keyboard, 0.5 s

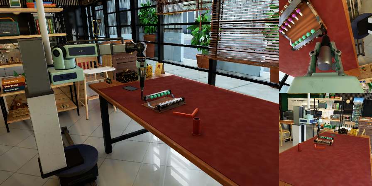R 2 382 1519, 0 100 1, -100 0 -7, 29. Base. Camera 593, -1 31 95, 100 4 0

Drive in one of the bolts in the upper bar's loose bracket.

> x29
